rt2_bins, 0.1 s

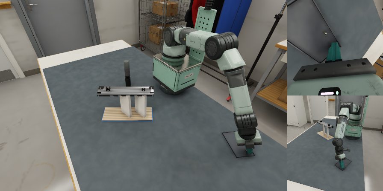R 39 616 780, -30 32 -90, -62 66 44, 0. Camera 703 676 1482, -42 -64 -65, -84 55 0

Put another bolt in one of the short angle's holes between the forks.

0 128 127 128 128 128 128 254
